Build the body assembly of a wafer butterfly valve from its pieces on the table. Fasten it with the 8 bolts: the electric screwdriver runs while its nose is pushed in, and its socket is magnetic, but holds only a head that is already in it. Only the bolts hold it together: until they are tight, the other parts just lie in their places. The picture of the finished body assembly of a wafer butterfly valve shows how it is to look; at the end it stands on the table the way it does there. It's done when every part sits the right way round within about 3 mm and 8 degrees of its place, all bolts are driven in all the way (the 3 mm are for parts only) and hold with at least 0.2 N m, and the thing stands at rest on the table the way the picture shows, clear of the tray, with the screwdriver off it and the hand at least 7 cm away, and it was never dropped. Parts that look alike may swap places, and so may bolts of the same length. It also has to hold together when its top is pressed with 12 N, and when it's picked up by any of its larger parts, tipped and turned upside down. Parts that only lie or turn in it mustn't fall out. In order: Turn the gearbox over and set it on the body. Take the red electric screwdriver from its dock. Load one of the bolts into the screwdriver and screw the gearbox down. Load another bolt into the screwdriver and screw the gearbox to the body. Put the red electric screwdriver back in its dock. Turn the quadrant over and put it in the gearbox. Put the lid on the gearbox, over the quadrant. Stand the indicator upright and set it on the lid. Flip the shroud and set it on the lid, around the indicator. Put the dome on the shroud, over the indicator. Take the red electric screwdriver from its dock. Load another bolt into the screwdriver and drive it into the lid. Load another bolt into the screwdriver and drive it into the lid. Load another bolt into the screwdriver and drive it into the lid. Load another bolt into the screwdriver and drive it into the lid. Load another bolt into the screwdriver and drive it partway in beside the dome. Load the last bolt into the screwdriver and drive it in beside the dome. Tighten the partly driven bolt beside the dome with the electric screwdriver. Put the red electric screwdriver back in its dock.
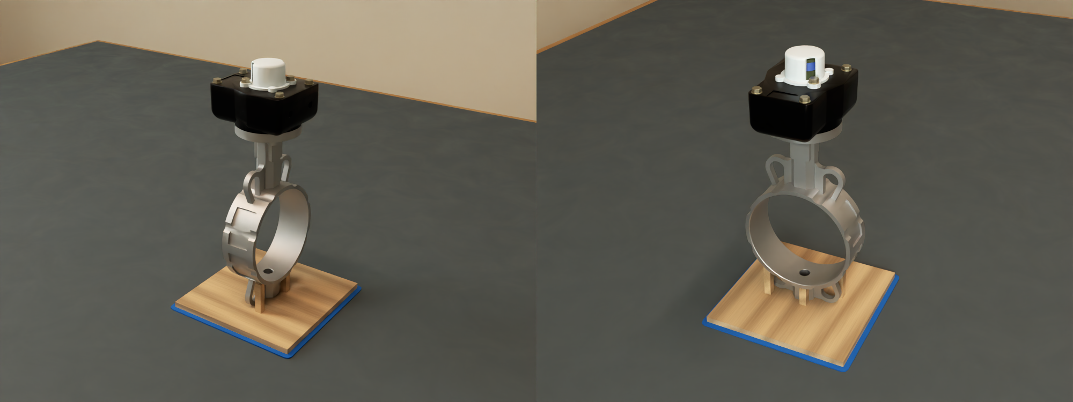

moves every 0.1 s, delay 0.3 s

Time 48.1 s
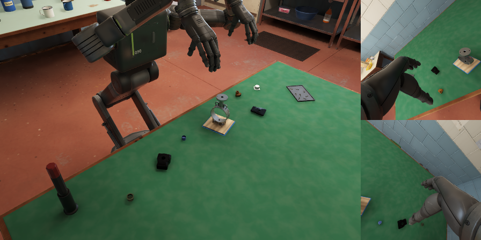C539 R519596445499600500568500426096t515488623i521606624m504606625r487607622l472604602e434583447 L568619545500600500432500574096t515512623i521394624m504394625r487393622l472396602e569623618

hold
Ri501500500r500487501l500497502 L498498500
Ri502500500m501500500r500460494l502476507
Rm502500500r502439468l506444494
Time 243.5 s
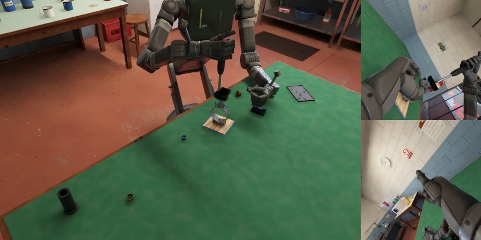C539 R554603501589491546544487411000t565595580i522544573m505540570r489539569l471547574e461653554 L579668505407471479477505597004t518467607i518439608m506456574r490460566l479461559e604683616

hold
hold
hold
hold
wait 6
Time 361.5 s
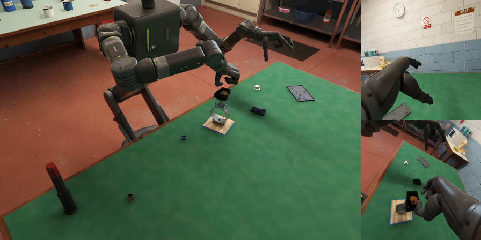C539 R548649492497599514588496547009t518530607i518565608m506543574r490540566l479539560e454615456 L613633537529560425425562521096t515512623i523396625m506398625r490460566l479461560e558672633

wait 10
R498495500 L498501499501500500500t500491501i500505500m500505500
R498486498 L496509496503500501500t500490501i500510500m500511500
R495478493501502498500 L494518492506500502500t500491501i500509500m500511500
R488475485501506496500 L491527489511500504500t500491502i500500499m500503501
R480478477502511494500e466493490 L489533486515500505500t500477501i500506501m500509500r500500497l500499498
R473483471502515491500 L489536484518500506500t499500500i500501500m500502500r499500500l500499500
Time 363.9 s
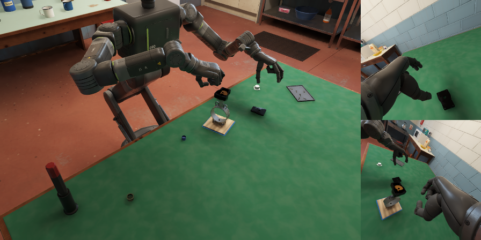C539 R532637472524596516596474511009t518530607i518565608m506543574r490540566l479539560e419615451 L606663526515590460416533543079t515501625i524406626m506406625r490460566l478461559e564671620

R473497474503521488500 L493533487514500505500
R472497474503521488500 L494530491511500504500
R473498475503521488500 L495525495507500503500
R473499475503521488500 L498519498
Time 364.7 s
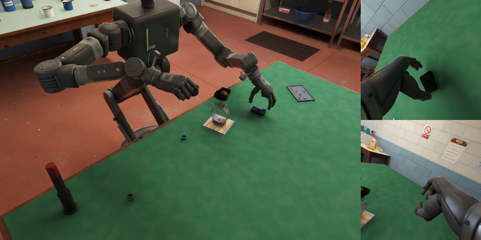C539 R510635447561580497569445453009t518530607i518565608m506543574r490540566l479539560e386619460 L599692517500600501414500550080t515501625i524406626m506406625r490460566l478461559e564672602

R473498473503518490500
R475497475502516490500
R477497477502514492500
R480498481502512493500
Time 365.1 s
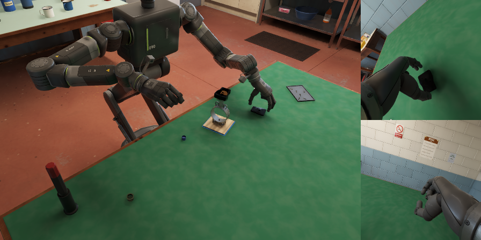C539 R499635436570569482544439434009t518530607i518565608m506543574r490540566l479539560e377620466 L599694517500600500414500550080t515501625i524406626m506406625r490460566l478461559e563673602

R484498484501509495500
R489499488501507497500
R492498491500504498500
R496499496500502499500
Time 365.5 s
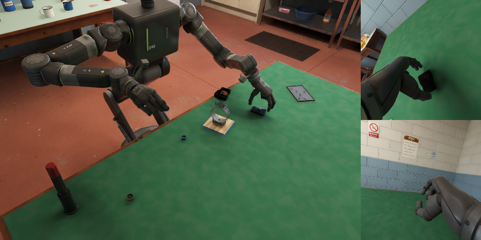C539 R490634425573562470522438425009t518530607i518565608m506543574r490540566l479539560e372618470 L599694517500600500414500550080t515501625i524406626m506406625r490460566l478461559e563673602

hold
hold
hold
hold
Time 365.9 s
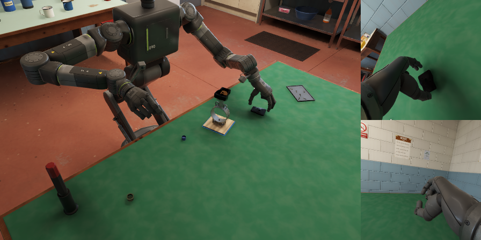C539 R486633421573559466515437423009t518530607i518565608m506543574r490540566l479539560e370617471 L599694517500600500414500550080t515501625i524406626m506406625r490460566l478461559e563673603

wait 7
L500501501
L500506501
L500511502500500499500
L500514502
L500513502e499502505
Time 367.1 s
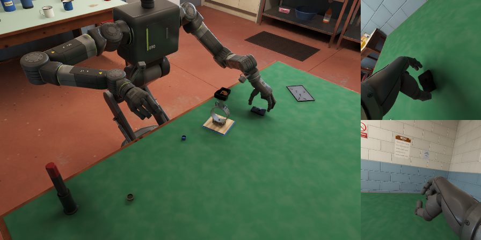C539 R486634421573560466515438423009t518530607i518565608m506543574r490540566l479539560e371617471 L599695517500600500414500550080t515501625i524406626m506406625r490460566l478461559e563673603

L500509501
L500505501
L501503501
L501503501
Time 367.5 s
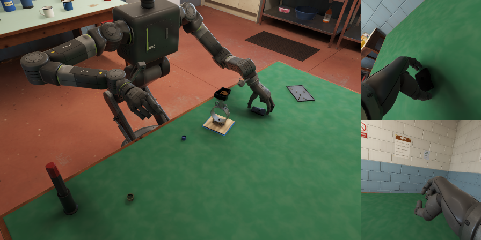C539 R486634421573560466515438423009t518530607i518565608m506543574r490540566l479539560e371617471 L599700517501600500413501550080t515501625i524406626m506406625r490460566l478461559e562674604

hold
hold
Lm500499500
hold
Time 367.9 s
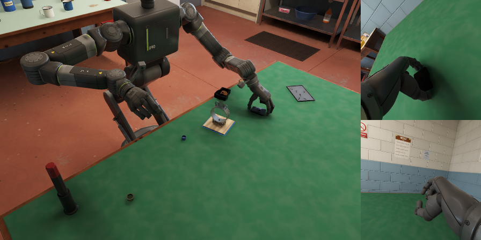C539 R486634421573560466515438423009t518530607i518565608m506543574r490540566l479539560e371617471 L599701517501600500414501550080t515501625i524406626m506406625r490460566l478461559e562674605

hold
Lt500497500i500503500m500502500
L500500501t500496500i500502500r500500499
Lt500493500i500503500m500505500r500500497l500500497
Lt500492500i500503500m500505500l501500497
Li500503500m500505500r500500497
Lt500493500i500504500m500505500r500500497l501499498
Lt500493500i500504500m500505500r500500497l500500498
Lt500493500i500504500m500504500r500500497l500500498
Lt500492500i500504500m500505500r500500497l500500498
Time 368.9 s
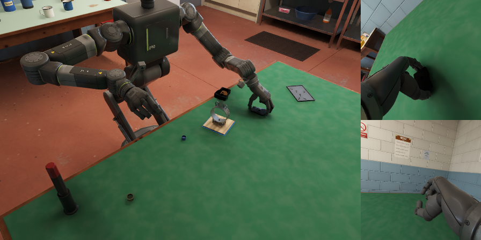C539 R486634421573560466515438423009t518530607i518565608m506543574r490540566l479539560e371617471 L599701517501600500414501550071t515496624i523410626m506411625r490460564l479461557e562674605

Lr500499498l500499498
hold
Lr499499499l500499499
Lr499499499
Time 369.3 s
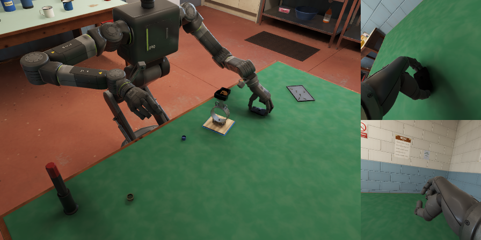C539 R486634421573560466515438423009t518530607i518565608m506543574r490540566l479539560e371617471 L599701517501600500414501550065t515494624i524414625m506414625r490460559l479460554e562674604

L500496501
L500492501r500499499
L501486501
L500484501
L500484501
L500488500
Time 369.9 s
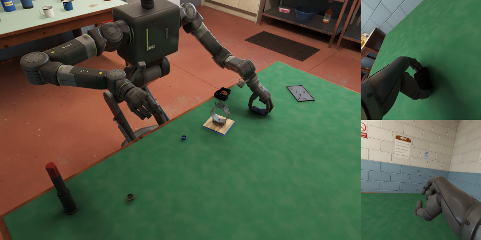C539 R486634421573560466515438423009t518530607i518565608m506543574r490540566l479539560e371617471 L599700517501600500414501550065t515494624i524414625m506414625r490458558l478459553e562674604

L500493500
L500497501
hold
hold
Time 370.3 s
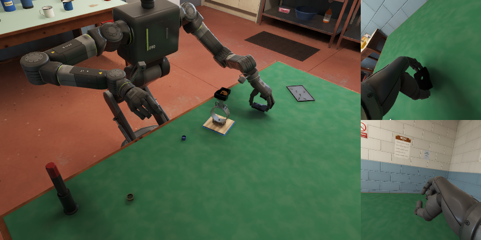C539 R486634421573560466515438423009t518530607i518565608m506543574r490540566l479539560e371617471 L599695517501600500414501550065t515494624i524414625m506414625r490458558l479459552e563673603

Lt501492500
hold
hold
Lt500492500
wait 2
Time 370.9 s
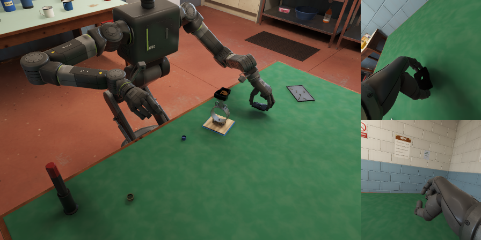C539 R486634421573560466515438423009t518530607i518565608m506543574r490540566l479539560e371617471 L599694517501600500414501550065t515493624i524414625m506414625r490458558l478459552e563672603

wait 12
L500494500
L500484500500501500500
L499473500500505500500
L497466500500510500500
L495462499500515500500
L494459498500518500500
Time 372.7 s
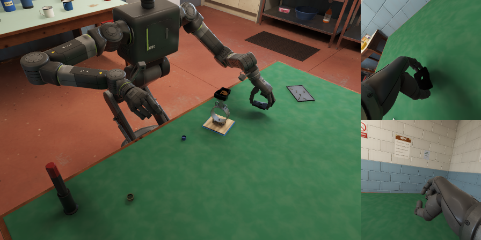C539 R486634421573560466515438423009t518530607i518565608m506543574r490540566l479539560e371617471 L599690517501600500414501551065t515493624i524414625m506414625r490458558l478459552e564672602

L494459498500519500500
L493460498500520500500
L492462497500521500500
L490464497500521500500
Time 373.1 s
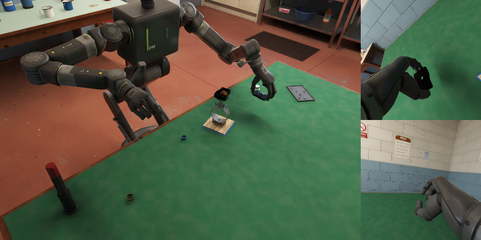C539 R486634421573560466515438423009t518530607i518565608m506543574r490540566l479539560e371617471 L597677516501600500425501566064t515493624i524414625m506414625r490458558l479459552e569666601

L488466496500521500500
L485468494500522500500m500505499
L481472492500522500500
L477475491500522500500t499492500
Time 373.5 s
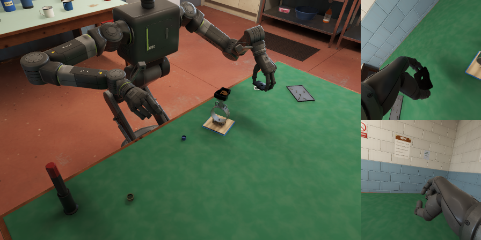C539 R487634421573560466515438423009t518530607i518565608m506543574r490540566l479539560e371617471 L593660515502600500450501586064t515493624i524414625m506414625r490458558l478459552e574659599

L474480490500521500500
L471485489500521500500
L470490488500522500500t500492500
L469494487500522500500
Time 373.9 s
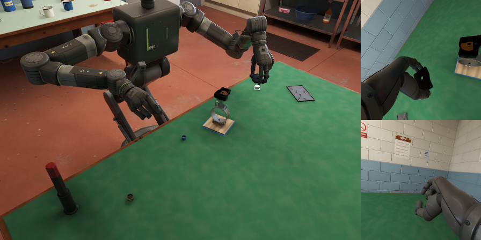C539 R487634421573560466515438423009t518530607i518565608m506543574r490540566l479539560e371617471 L585650511502600500479501598064t515493624i524414625m506414625r490458558l478459552e577653593

L467497486500521500500
L466498486500520500500t501492500
L465499486500520500500
L465499486500520500500
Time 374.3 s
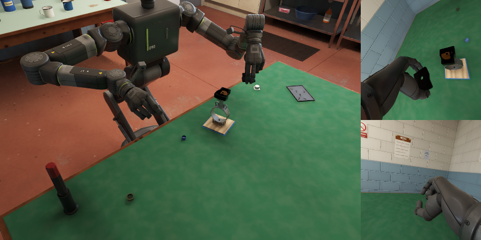C539 R486634421573560466515438423009t518530607i518565608m506543574r490540566l479539560e371617471 L575646506503600499505500600064t515493624i524414625m506414625r490458558l479459552e576651586

L466499486500519500500
L466499486500517500500
L471504489500514500500
L479511492499510500500
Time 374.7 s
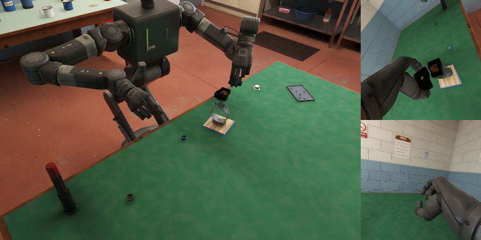C539 R486634421573560466515438423009t518530607i518565608m506543574r490540566l479539560e371617471 L559646498503600499537500593064t515494624i524414625m506414625r490458558l478459552e573650578

L488516496499506500500t500492500
L495517499
L499512502
L500506502
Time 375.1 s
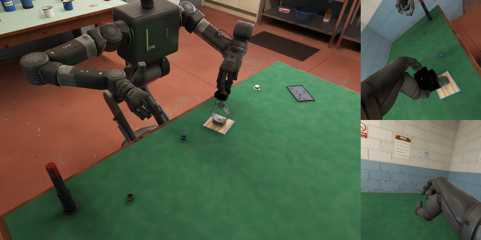C539 R486634421573560466515438423009t518530607i518565608m506543574r490540566l479539560e371618471 L548649494503600498553500585064t515494624i524414625m506414625r490458558l479459552e570650571

hold
hold
hold
hold
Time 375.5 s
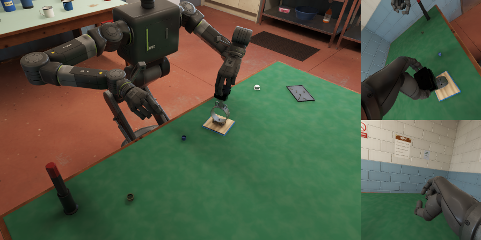C539 R487634421573560466515438423009t518530607i518565608m506543574r490540566l479539560e371618470 L547654493503600498554500584064t515494624i524414625m506414625r490458558l479459552e569654572

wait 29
L500500502500501500500
L500502502501501501500
L500504503
L499504503
L499503503500501501500
L499502503
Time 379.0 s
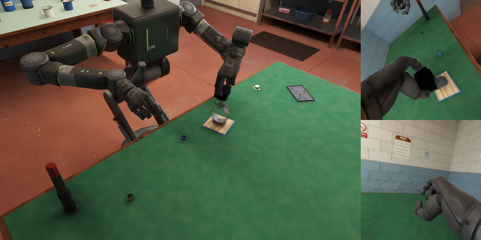C539 R486634421573560466515438423009t518530607i518565608m506543574r490540566l479539560e371618471 L547654494503600499554500584064t515494624i524414625m506414625r490458558l479459552e569654573

L500502502
hold
L501500501
L501500502
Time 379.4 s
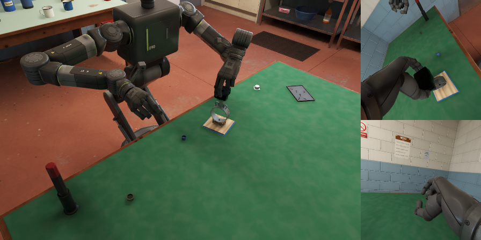C539 R486634421573560466515438423009t518530607i518565608m506543574r490540566l479539560e371618471 L547656494501600499555500584064t515494624i524414625m506414625r490458558l478459552e568655573

hold
hold
L501499501
hold
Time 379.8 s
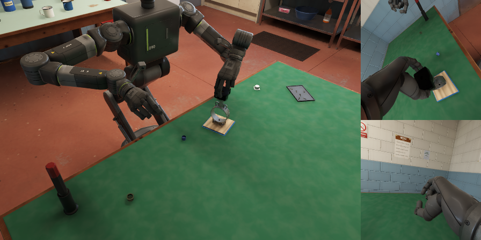C539 R486634421573560466515438423009t518530607i518565608m506543574r490540566l479539560e371618471 L547657494501600499555500583064t515494624i524414625m506414625r490458558l478459552e568655574

hold
hold
hold
hold
hold
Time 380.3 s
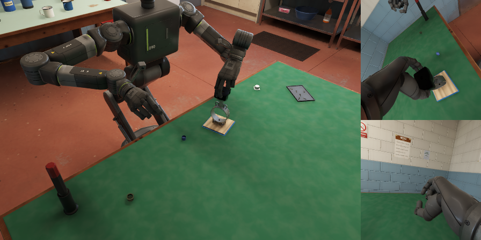C539 R486634421573560466515438423009t518530607i518565608m506543574r490540566l479539560e371618471 L547657494501600499555500583064t515494624i524414625m506414625r490458558l479459552e568655574

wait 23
L500499502500499499500
L499499502500499498500
hold
hold
hold
hold
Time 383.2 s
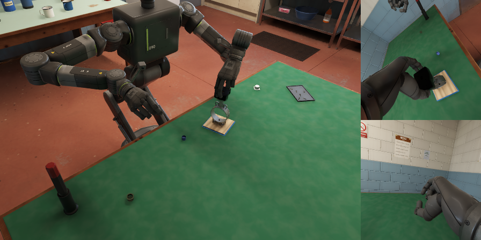C539 R486634421573560466515438423009t518530607i518565608m506543574r490540566l479539560e371618471 L547657494503600499554499584064t515493624i524414625m506414625r490458558l479459552e568655574

Lt499492500
hold
hold
Lt500492500
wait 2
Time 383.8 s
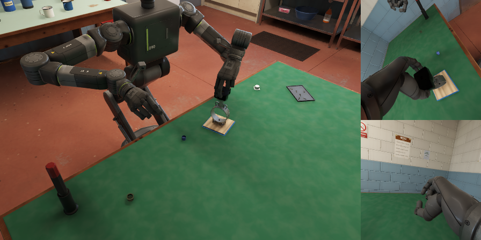C539 R486634421573560466515438423009t518530607i518565608m506543574r490540566l479539560e371618471 L547657494503600499554499584064t515493624i524414625m506414625r490458558l479459552e568655574

hold
Lt501492500
hold
hold
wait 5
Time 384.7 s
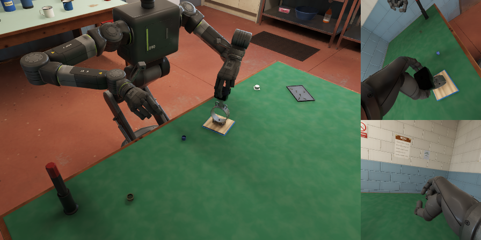C539 R486634421573560466515438423009t518530607i518565608m506543574r490540566l479539560e371618470 L547657494503600499554499584065t515494624i524414625m506414625r490458558l479459552e568655574

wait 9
Lt500494500m500503500
Lt500498500i500501500m500501500
Lt500501500i500499500m500499500
Lt500501500m500499500
hold
Li500499500
Lt500503500i500496500m500496500
Lt500506500i500493500m500493500r500501504l500501503
Lr500502506l500501505
Lr500502506l500502505
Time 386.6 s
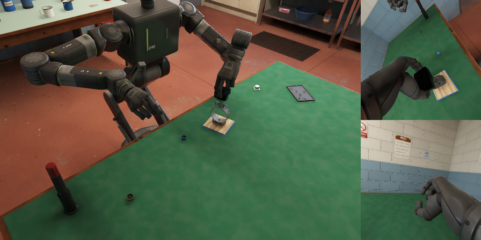C539 R486634421573560466515438423009t518530607i518565608m506543574r490540566l479539560e371618470 L547657494503600499554499584067t515495624i524412625m506413625r490458557l479459553e568655574

L500498501r500501505l500501504
L500493501
L500487501
L500479501l500500501
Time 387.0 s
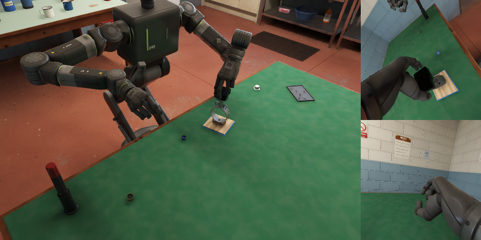C539 R486634421573560466515438423009t518530607i518565608m506543574r490540566l479539560e371618471 L547657494503600499554499584079t515500624i524406625m506406625r490460563l479460557e568655574

L500474501
L500475501
L500479501e506485495
L500487502
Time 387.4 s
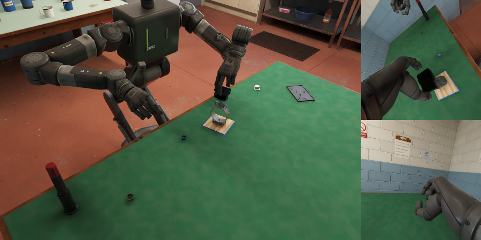C539 R486634421573560466515438423009t518530607i518565608m506543574r490540566l479539560e371618471 L547651494503600499554499584080t515501624i524406625m506406625r490460566l479461559e569653572

L501494502
hold
hold
hold
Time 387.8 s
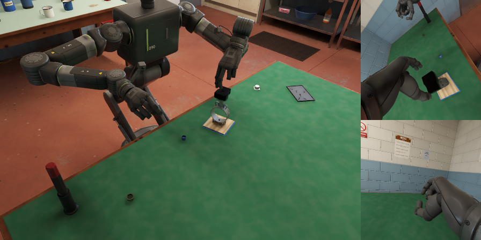C539 R486634421573560466515438423009t518530607i518565608m506543574r490540566l479539560e371618470 L547644494503600499554499584080t515501624i524406625m506406625r490460566l479461560e571647570

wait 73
Rt500499502i500502504
Rt500491511i498512513
Rt500477517i497527517
Rt500465514i498535511
Rt500470506i500524503
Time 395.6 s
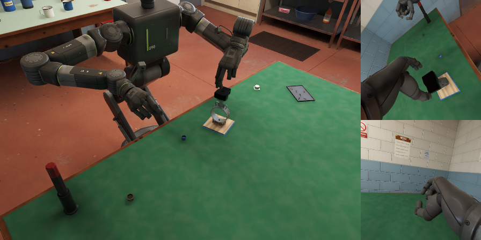C539 R486634421573560466515438423011t518529608i517566610m506543574r490540566l479539560e371618470 L547644494503600499554499584080t515501624i524406625m506406625r490460566l479461560e571647570

Rt498481500i501514498
Rt497491499
hold
hold
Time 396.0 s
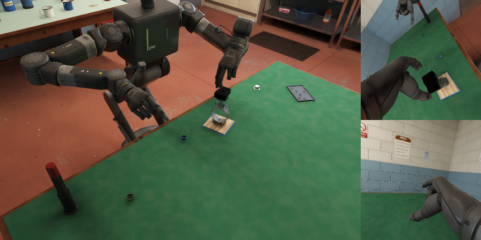C539 R486634421573560466515438423063t518494624i515601625m506543574r490540566l479539560e371618470 L547644494503600499554499584080t515501624i524406625m506406625r490460566l479461560e571647570

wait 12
R500499502t500508502i500498501 L500498502
R502503506500498502500t500513502i500492502 L500490502
R504510511499495504500t500516501i500488502 L501481503499499500500e507484500
R507517517499492507500t500512500i500488501 L509476507496495503500e514482511
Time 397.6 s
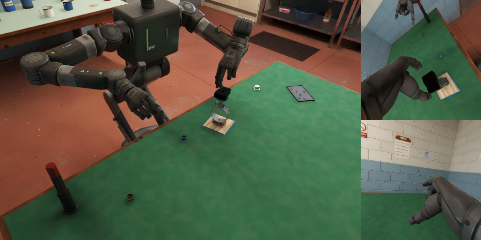C539 R486634421573560466515438423071t515488623i515606624m506543574r490540566l479539560e371618470 L547644494503600499554499584080t515501624i524406625m506406625r490460566l479461560e571647570

R508522521498488509500t500510500i500494499 L520477514493491505500
R510524524497485512500t500512500 L529482520490486508500
R510525523497483514500t500514500i500495499 L532489523489483509500
R511526523498482515500t500512500i500490500 L533495523489481510500
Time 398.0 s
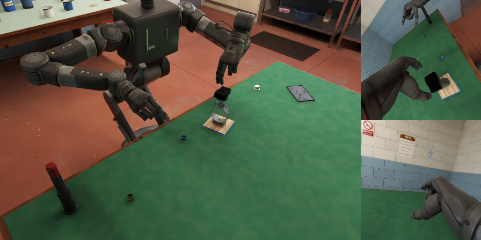C539 R488638424571563469523438425049t515504625i515593627m506543574r490540566l479539560e370618471 L548639495502600498552501585080t515501624i524406625m506406625r490460566l479461560e574642571

R510525522498482515500t500509500i500489500 L532497523488481510500
R510524522497482515500t500501500i500489500 L530499522488480510500
R511524522497481516500t500501500i500489500 L529499521488479510500
R511524522497481516500t500502500i500494500e514501489 L529500521488479511500
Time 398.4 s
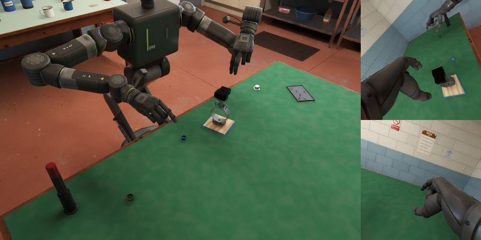C539 R491648433565573481546441434033t515517625i515587626m506543574r490540566l479539560e371619470 L559634502494599484534517592080t515501624i524406625m506406625r490460566l479461560e578647586

R511523522497480516500t500499500i500498500 L528500520488479510500
R511523523496480516500t500509498i500491498m500500499r500500499l500501499 L528501521488478509500
R511525524497480516500t501517496i502483496m500500497r500500497l500500497 L528501521488477509500
R511525523497481516500t502521494i503479494m500500497 L527500520488477508500e482524525
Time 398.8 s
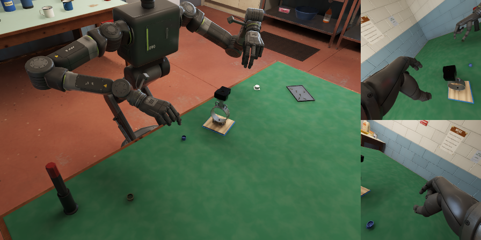C539 R495660443550587494576453454021t515522625i515572626m506543574r490540566l479539560e376620467 L572633510487592462499538593080t515501624i524406625m506406625r490460566l479461560e576656602

R511525523497481515500t500495501i499506501m500500502r500500501l500500501 L527500519488477507500
R511527524497481515500i498513503m500500502l500500502 L527500519488478507500
R511527524497482514500m500500502e532505486 L527500520488477506500
R511527523497484513500m500501501r500500501 L528501521489477505500
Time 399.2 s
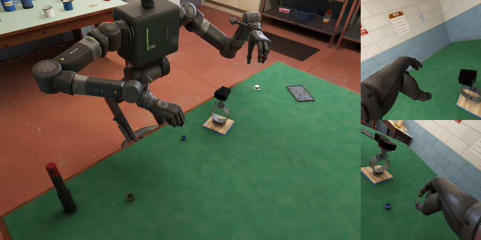C539 R499670452530595501593471479000t516536621i517557622m506543571r490540563l479539558e384622461 L584633518491582443466551579080t515501624i524406625m506406625r490460566l479461560e570665615

R509525521498487511500 L528501521490478504500
R507524517499490509500 L527500519491480502500
R505522512499493507500 L525500518492482501500
R503519506499496503500 L522500515494485501500
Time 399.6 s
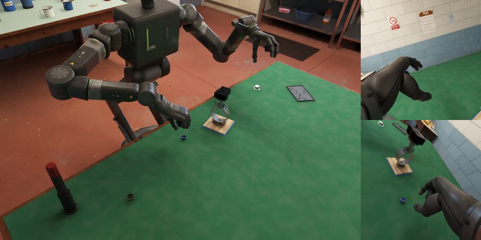C539 R503682462511599501599489504016t515525624i515569625m506543574r490540566l479539560e397625456 L595633526505571430440558554080t515501624i524406625m506406625r490460566l479461560e561674620

R500515503 L519500513495488500500
R499509501 L515500510496491500500
L511500508498494500500
R500500500500500500500 L506500505499497500500
